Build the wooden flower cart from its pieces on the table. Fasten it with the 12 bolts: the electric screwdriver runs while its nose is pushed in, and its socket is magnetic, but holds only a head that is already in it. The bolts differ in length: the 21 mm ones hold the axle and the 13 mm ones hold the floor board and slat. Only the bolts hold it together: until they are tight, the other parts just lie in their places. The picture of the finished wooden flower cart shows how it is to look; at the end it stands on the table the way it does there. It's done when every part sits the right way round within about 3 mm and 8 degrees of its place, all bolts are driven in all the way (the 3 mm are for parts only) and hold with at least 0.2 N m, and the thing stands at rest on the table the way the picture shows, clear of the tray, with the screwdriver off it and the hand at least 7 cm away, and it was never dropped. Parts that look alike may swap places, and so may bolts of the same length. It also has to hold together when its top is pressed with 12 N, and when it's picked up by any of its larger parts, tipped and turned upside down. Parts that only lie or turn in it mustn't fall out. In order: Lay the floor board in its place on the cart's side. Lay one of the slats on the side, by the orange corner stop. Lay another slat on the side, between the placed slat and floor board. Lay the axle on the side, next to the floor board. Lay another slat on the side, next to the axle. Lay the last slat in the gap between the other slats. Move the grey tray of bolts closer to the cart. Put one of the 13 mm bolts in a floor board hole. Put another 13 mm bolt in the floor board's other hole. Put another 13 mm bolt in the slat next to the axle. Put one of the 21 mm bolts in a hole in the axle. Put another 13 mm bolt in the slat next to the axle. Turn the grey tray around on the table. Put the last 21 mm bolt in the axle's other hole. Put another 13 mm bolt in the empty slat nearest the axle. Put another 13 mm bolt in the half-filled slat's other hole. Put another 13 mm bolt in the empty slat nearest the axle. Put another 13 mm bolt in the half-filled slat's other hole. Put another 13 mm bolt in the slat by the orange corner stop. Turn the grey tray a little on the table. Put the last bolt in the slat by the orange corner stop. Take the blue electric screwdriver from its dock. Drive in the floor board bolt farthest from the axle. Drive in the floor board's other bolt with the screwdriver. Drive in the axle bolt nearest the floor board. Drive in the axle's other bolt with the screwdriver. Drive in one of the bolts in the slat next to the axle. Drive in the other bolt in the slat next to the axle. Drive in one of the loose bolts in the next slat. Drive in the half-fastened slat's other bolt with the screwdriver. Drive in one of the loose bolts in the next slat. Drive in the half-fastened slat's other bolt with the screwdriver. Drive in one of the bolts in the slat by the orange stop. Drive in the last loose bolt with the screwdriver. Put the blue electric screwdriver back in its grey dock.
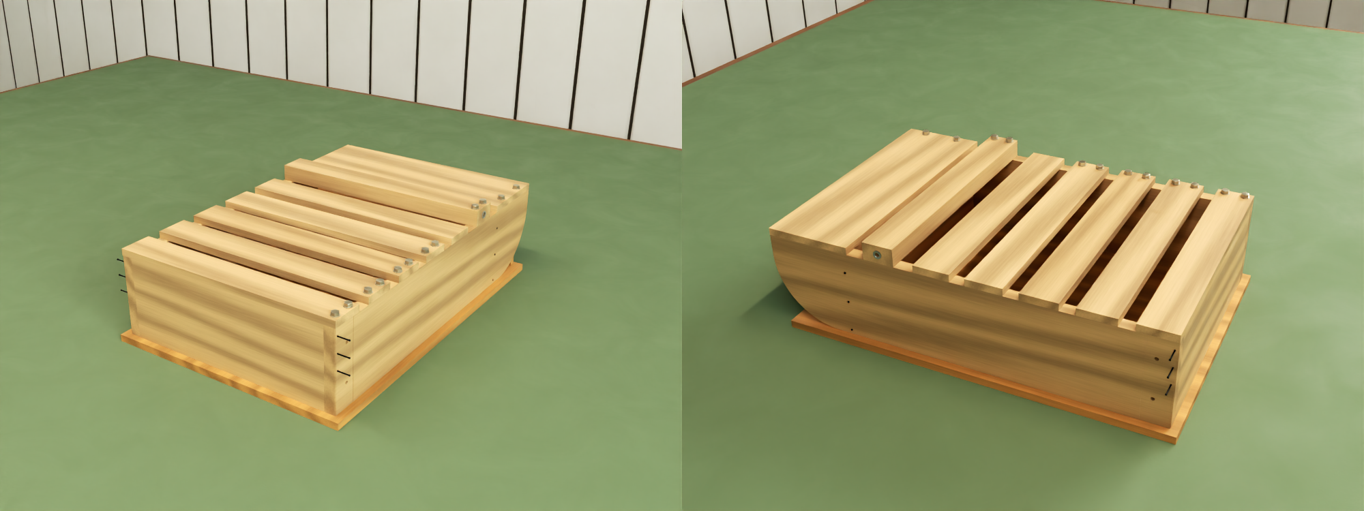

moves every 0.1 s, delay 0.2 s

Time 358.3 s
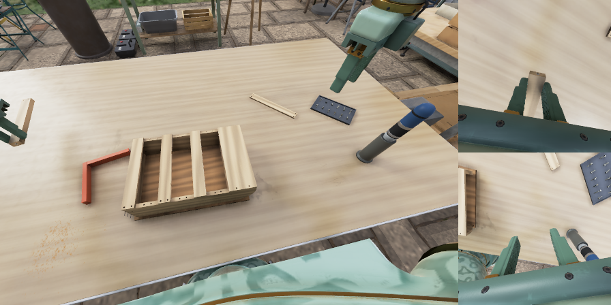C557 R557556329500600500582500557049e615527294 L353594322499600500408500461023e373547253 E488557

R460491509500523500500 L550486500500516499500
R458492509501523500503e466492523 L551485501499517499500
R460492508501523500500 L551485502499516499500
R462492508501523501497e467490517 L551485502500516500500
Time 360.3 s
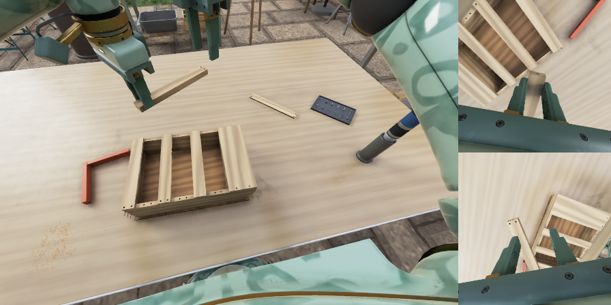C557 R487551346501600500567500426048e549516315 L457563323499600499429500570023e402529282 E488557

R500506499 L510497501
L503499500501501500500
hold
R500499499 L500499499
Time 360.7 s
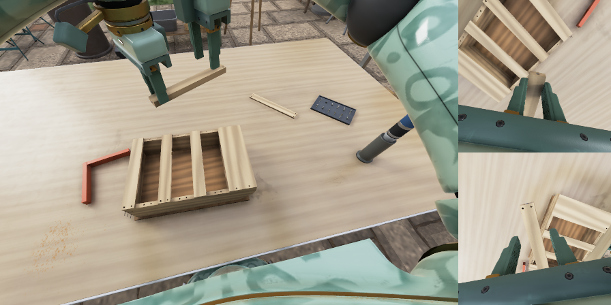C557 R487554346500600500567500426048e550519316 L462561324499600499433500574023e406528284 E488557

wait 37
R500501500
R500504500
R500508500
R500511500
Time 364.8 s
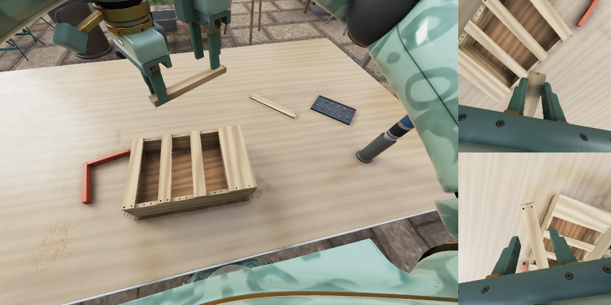C557 R487554346500600500567500426048e550519316 L462561324499600500433500574023e406528284 E488557

R500513500
R499512499
R499509499
R499505500
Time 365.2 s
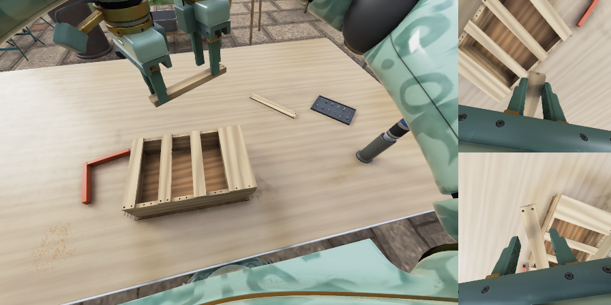C557 R487560346500600500567500426048e550523317 L462561324499600500433500574023e406528284 E488557

R500503500
hold
hold
R500499499500500500460
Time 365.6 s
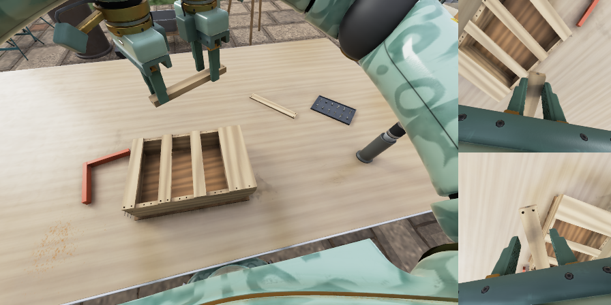C557 R486562346500600500567500426048e550524317 L462561324499600500433500574023e406528284 E488557

R500499499500500500460
R500499499500500500460
R500499500500500500490
R500499500500500500490
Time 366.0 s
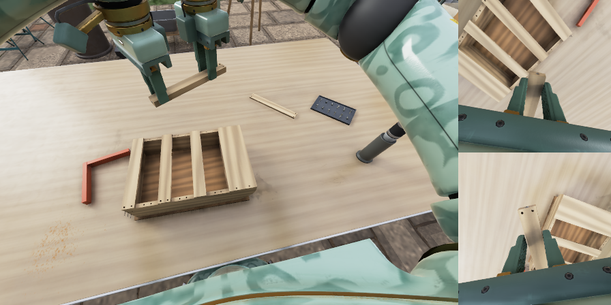C557 R486562346500600500567500426024e550524317 L462561324499600500433500574023e406528284 E488557

R500499499501500500490
L501500499500501500500
hold
R499499500500500500500
hold
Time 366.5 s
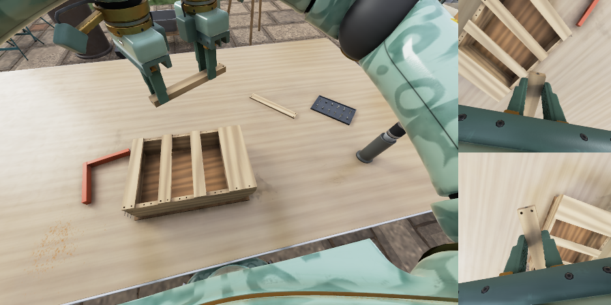C557 R487562346500600500567500426024e550524317 L462561324499600500433499574023e406528284 E488557

R500499499
hold
hold
hold
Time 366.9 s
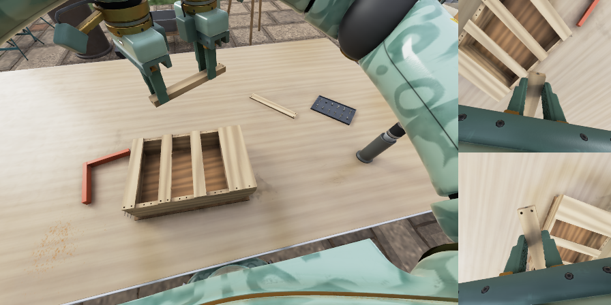C557 R487562346500600500567500426024e550524317 L462561324499600500433500574023e406528284 E488557

L500499499
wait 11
L501500499500501500523
hold
hold
hold
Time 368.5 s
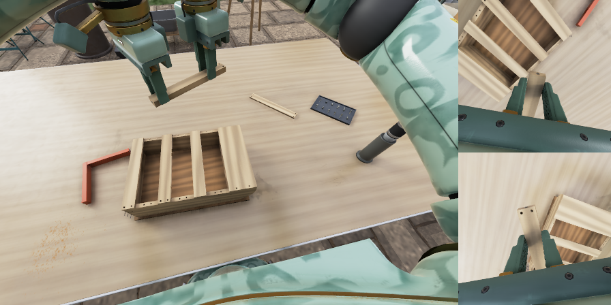C557 R486562346500600500567500426024e550524317 L463561324499600500433500574046e406528284 E488557

hold
R500497499 L500495499
R500495498500499500500 L500489499
R501494497500495500500 L500481499
R501494495500491500500 L499474499
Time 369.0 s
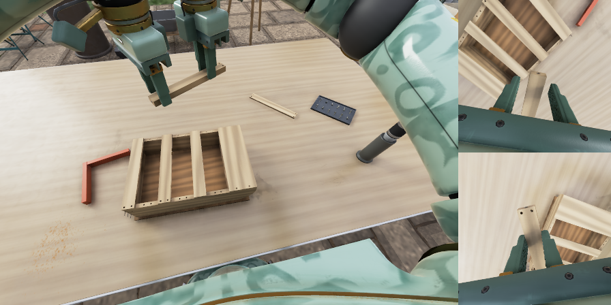C557 R486561346500600500568500426024e550523317 L462559324499600500433500575046e406526284 E488557

R501496492500484500500 L497471497500504500500
R501499489500478500500 L494472496500508500500
R501503487500473500500 L489479493499514500500
R501505486500470501500 L484489491499521500500
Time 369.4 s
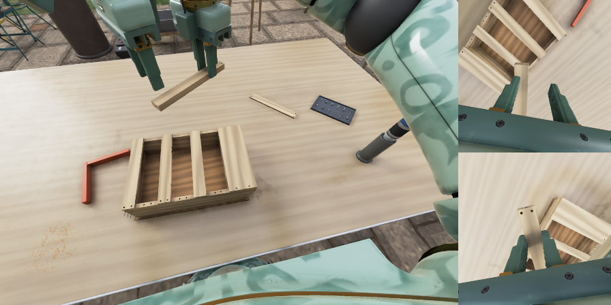C557 R487560343500600501582500443024e552522316 L461548323499600500438500578046e406517282 E488557

R501506486499468500500 L479497489500526500500
R500506486499468500500 L477502487500529500500
R500506485500468500500 L475505487500531500500
R502508485500468500500 L474505488500532500500
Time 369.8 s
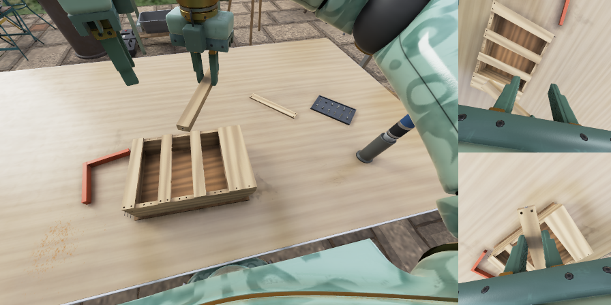C557 R487563337500600500599500487024e555522317 L453546319500600500470500595046e399514277 E488557

R502508486500469500500 L475505488500531500500
R502507486500469500500e506505501 L476505486500531500500
R502506487500468500500 L476505485499531500500
R502506487499468500500 L476505486499531500500
